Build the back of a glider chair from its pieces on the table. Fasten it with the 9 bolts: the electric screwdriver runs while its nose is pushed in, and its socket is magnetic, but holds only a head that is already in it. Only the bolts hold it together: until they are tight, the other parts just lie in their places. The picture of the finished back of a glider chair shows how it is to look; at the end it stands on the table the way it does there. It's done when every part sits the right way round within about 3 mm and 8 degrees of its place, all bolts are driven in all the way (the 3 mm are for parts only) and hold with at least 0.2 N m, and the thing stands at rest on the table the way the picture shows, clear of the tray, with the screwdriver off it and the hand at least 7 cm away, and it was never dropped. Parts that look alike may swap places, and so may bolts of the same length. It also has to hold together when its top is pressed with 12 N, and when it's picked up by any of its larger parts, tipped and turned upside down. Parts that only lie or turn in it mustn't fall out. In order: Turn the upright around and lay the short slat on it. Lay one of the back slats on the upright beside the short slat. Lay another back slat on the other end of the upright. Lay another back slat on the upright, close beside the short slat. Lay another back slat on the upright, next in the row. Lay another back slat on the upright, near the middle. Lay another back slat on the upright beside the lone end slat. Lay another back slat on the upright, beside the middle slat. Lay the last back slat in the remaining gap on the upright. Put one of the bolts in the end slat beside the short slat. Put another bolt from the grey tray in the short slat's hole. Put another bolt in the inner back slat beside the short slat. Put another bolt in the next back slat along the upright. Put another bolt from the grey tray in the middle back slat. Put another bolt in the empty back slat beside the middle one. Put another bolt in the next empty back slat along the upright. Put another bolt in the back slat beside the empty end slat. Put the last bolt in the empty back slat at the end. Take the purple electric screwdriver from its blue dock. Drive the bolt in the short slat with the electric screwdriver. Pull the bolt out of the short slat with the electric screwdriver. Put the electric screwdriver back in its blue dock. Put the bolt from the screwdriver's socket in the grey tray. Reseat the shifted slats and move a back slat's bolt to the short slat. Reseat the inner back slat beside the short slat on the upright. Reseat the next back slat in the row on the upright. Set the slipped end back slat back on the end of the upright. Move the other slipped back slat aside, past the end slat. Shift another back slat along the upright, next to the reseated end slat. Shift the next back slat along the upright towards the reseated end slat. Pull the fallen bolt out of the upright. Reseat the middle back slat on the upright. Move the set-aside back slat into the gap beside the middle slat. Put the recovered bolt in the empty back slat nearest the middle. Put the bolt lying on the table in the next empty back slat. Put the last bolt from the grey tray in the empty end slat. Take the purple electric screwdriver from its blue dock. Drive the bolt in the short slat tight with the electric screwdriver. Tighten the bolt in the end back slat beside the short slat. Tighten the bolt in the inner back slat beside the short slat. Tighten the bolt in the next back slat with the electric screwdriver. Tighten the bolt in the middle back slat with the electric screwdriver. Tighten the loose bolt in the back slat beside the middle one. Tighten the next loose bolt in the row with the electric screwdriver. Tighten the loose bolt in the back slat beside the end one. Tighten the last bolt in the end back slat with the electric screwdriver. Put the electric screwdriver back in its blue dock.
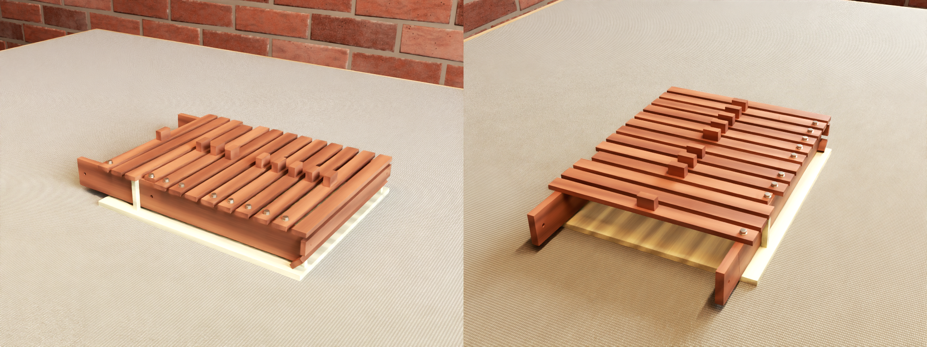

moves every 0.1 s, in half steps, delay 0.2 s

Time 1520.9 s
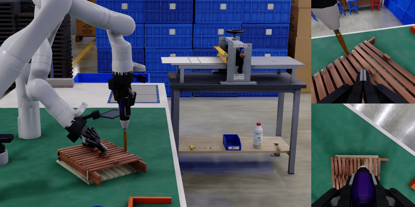C514 R471613674504599511558507419034e422510608 L451647665572570503494510401000e402522701

hold
hold
hold
hold
hold
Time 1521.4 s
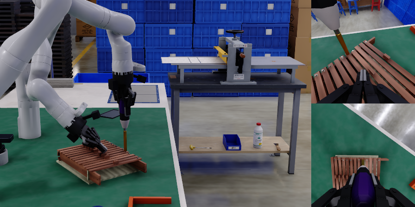C514 R471613674504599511558507419034e422510608 L451647665572570503494510401000e402522701

hold
hold
hold
hold
hold
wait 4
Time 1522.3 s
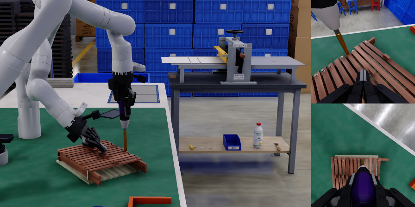C514 R471613674504599511558507419034e422510608 L451647665572570503494510401000e402522701

R500504502
hold
R500506502
hold
hold
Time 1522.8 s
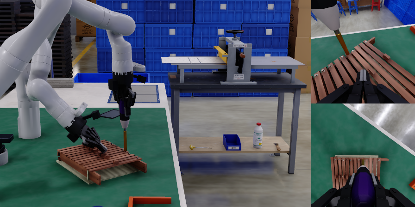C514 R471613674504599511558507419034e422510608 L451647665572570503494510401000e402522701

hold
R500506502
R500508500
hold
hold
hold
